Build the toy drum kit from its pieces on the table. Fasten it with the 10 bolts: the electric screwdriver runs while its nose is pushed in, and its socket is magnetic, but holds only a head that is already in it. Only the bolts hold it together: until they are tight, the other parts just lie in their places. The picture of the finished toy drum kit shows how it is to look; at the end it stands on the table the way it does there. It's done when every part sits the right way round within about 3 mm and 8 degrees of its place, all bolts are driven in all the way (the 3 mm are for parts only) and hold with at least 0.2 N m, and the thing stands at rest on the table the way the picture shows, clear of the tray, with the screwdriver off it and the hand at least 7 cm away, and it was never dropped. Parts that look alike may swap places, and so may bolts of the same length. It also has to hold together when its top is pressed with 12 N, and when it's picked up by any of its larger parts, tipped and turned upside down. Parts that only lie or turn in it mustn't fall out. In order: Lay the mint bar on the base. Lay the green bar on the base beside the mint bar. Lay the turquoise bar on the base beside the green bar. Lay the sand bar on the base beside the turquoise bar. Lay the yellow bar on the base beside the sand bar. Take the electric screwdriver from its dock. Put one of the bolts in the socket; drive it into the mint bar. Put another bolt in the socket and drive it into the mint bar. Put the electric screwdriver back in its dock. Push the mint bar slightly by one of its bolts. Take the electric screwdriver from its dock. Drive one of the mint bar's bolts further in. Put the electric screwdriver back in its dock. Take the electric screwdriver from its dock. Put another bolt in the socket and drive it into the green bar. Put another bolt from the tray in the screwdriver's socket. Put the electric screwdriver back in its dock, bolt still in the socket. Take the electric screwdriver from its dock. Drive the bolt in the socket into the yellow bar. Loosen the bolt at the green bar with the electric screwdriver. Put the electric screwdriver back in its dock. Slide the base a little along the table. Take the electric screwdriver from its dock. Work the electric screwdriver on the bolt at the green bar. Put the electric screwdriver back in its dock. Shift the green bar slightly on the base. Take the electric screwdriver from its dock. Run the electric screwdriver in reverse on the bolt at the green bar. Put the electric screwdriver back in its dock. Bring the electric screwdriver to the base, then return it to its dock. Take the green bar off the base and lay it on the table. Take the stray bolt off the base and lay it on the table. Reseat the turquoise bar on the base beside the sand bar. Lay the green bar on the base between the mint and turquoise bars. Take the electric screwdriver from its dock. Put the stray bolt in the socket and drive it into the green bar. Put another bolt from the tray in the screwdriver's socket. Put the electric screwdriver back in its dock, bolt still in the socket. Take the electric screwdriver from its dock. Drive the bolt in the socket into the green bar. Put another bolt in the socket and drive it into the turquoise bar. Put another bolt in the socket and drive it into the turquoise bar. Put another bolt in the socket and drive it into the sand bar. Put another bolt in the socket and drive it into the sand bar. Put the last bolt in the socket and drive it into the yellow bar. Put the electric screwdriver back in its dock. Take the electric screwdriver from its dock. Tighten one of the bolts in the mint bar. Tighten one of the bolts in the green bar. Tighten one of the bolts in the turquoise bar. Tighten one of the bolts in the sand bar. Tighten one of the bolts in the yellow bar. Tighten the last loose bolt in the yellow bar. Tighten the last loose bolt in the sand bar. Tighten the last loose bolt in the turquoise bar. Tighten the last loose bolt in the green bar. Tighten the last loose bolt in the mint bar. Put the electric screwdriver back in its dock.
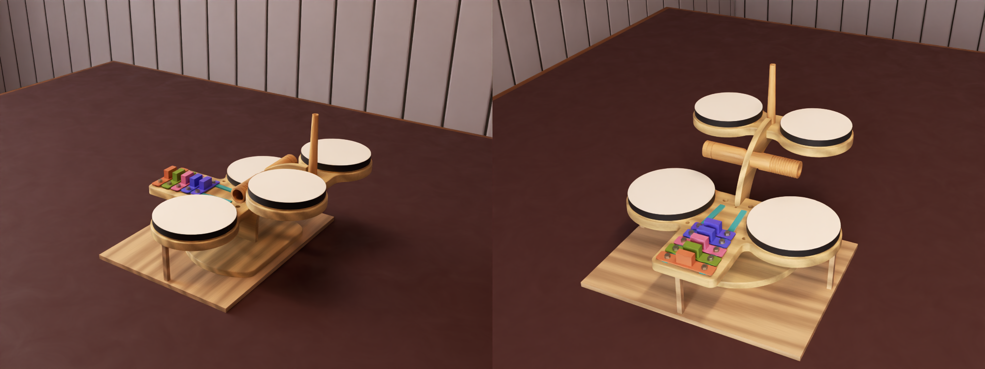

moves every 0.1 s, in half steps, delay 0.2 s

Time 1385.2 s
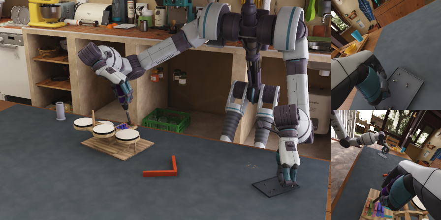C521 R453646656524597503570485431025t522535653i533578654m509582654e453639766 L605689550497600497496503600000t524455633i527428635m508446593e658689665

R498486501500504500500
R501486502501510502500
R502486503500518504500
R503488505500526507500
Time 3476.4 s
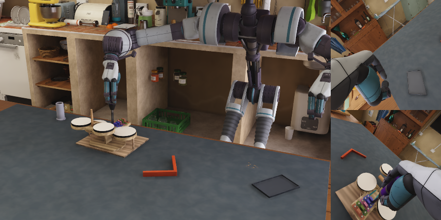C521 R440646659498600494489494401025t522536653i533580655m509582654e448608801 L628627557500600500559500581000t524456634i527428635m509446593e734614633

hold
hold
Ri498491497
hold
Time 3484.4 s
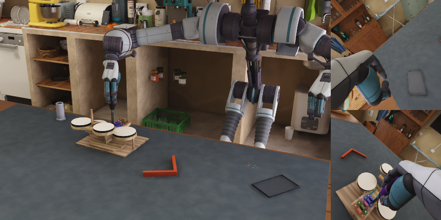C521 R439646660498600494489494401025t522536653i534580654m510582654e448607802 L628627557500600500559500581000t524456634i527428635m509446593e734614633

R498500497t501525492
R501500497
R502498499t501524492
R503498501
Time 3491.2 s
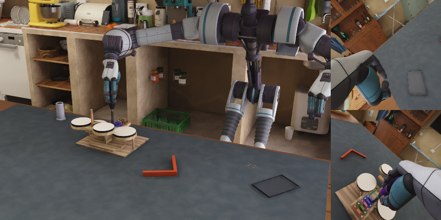C521 R440645659499600494489494401024t522536653i533580654m509582654e448607801 L627627557500600500559500581000t524456634i527428635m509446593e734614633

Rt501526491
hold
Rt500525492
Rt500524492i498492498m500484494
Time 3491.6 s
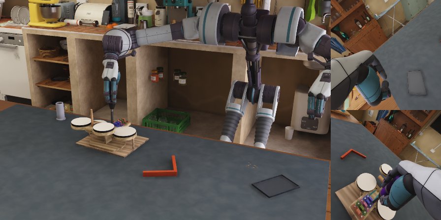C521 R440645659499600494489494401024t522536653i534580655m509582654e448607801 L627627557500600500559500581000t524456634i527428635m509446593e734614633

R500496500
R500492500m500485494
R501484502
R501474502
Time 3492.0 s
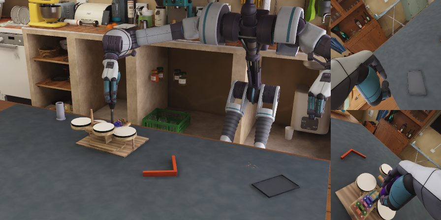C521 R440645659498600494489494401025t522536653i533580655m510582654e448607801 L627627557500600500559500581000t524456634i527428635m509446593e734614633

R500474500t501523493
R500480500
R501490502m499485494
Ri499493498
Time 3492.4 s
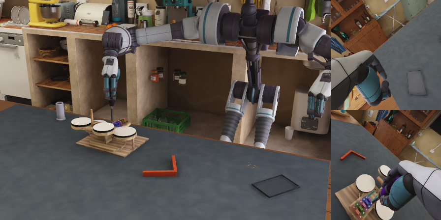C521 R439641659498600494489494401025t522536653i533580655m510582654e447606800 L628627557500600500559500581000t524456634i527428635m509446593e734614633

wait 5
Rt501523493
hold
hold
hold
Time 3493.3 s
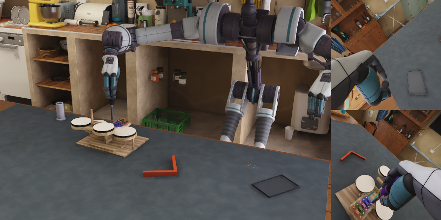C521 R440640659498600494489494401025t522536653i534580655m510582654e447605801 L627627557500600500559500581000t524456634i527428635m509446593e734614633

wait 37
Rt502523493
hold
R492496505500504500500
R481492514500508500500e502484515
R465488527500514500500e506492525
R453484538500518500500t501523493e513518525
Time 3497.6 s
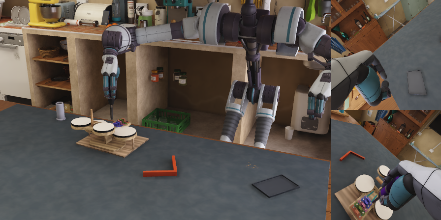C521 R438640661498600495486494401025t522536653i534580655m510582654e447604802 L627627557500600500559500581000t524456634i527428635m509446593e734614633

R444484546502524499500e522556520
R431482552500528500500e523562519
R424488559502532499500 Le502498499
R420488561502534499500
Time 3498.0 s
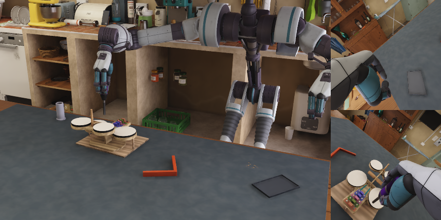C521 R426637670498600494471494405025t522536653i534580655m510582654e451613807 L628627557500600500559500581000t524456634i527428635m509446593e734614633

R418482561501536502500
R416486562503538501500
R415484560503538501500
R412484564503536501500
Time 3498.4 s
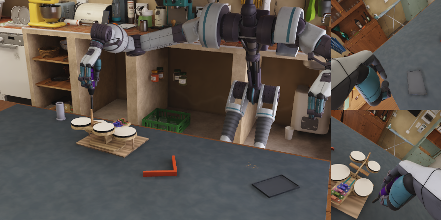C521 R409635683498600495447495415025t522536653i534580655m510582654e455619811 L627627557500600500559500581000t524456634i527428635m509446593e734614633

R414488565503536501500
R412490564501536502500t500522493
R412494564501538502500
R415496564501538502500
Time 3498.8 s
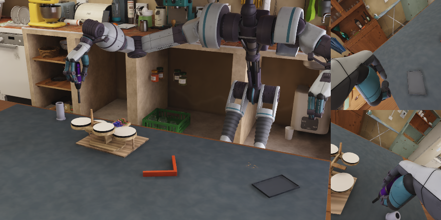C521 R388633698498600496425496434025t522536653i534580655m510582654e457621812 L627627557500600500559500581000t524456634i527428635m509446593e734614633

R419496562503536501500
R425498558503532501500
R435498550501528502500
R445502541501524502500
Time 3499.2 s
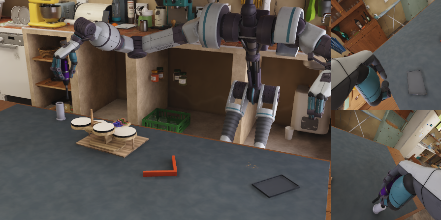C521 R372633710498600497411497454025t522536653i534580655m510582654e457621812 L627627557500600500559500581000t524456634i527428635m509446593e734614633

R456500532501520502500
R470498521501514502500
R485496509
R495496503
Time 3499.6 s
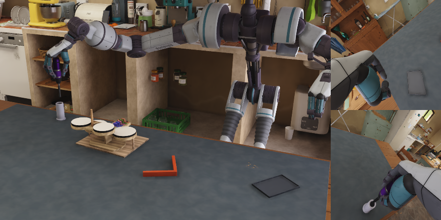C521 R364633716498600498406497465025t522536653i534580655m510582654e456620812 L627627557500600500559500581000t524456634i527428635m509446593e734614633

hold
hold
R502498499
hold
hold
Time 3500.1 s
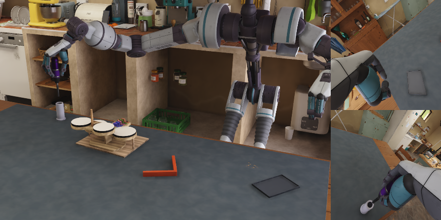C521 R363633717497600498406497466025t522536653i534580655m510582654e456620812 L627627557500600500559500581000t524456634i527428635m509446593e734614633

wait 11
R500502500
R500510500
R501520502499502498500e505504504
R499530503
R499538503
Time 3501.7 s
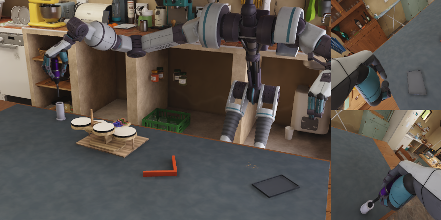C521 R363635717497600498406497466025t522536653i534580655m510582654e456620812 L627627557500600500559500581000t524456634i527428635m509446593e734614633

R502548503
R503554501
R502560499
R500558500
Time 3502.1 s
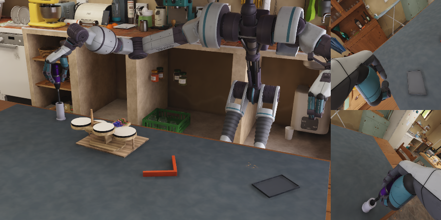C521 R363646717498600498406497467025t522536653i534580655m510582654e459625813 L627627557500600500559500581000t524456634i527428635m509446593e734614633

R500548500
R502536499
R502524499
R500510500
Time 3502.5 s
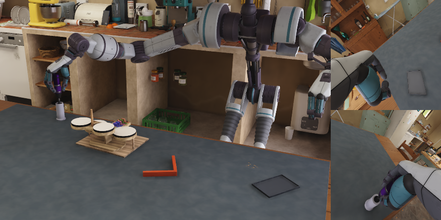C521 R363656717498600498406497467025t522536653i534580655m510582654e461630813 L627627557500600500559500581000t524456634i527428635m509446593e734614633

hold
hold
hold
hold
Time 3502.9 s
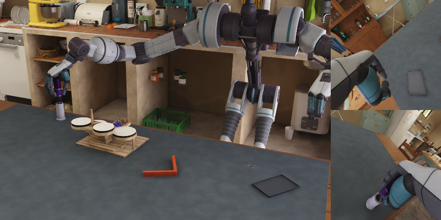C521 R363658717498600498406497467025t522536653i534580655m510582654e462631813 L627627557500600500559500581000t524456634i527428635m509446593e734614633

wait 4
R500500500
R500502500
R500508500
R502512499
R502514499
R501512497
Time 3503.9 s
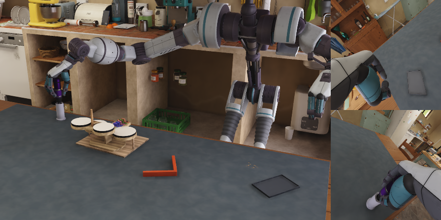C521 R363660717498600498406497467025t522536653i534580655m510582654e462631813 L627627557500600500559500581000t524456634i527428635m509446593e734614633

R501508497
R502506499
hold
Rt500523493
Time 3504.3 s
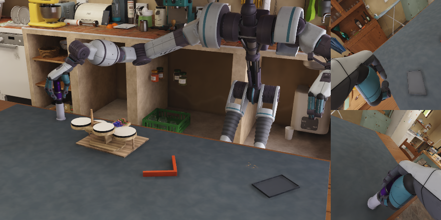C521 R363663717498600498406497467025t522536653i534580655m510582654e462632813 L627627557500600500559500581000t524456634i527428635m509446593e734614633

hold
hold
hold
hold
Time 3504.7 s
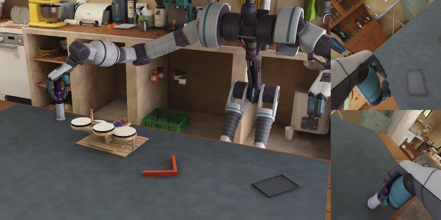C521 R363663717498600498406497467025t522536653i534580655m510582654e462632813 L627627557500600500559500581000t524456634i527428635m509446593e734614633

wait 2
R499500498t500512497i499496499m500493497
Rt500501500i500499500m500499500
Rt500499500i500501500m500501500
Ri500501500
Ri500501500m500501500
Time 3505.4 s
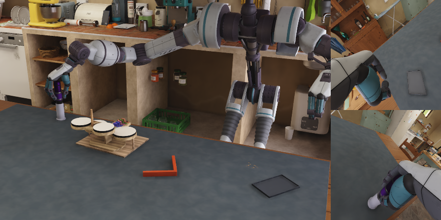C521 R363663716498600498406497467027t522534653i534580655m509583654e462632813 L628627557500600500559500581000t524456634i527428635m509446593e734614633

R500500500t500500499i500502500m500501500
Rt500496500i500506500m500505500
Rt500491500i500509500m500510500
Rt500488500i500511500m500511500
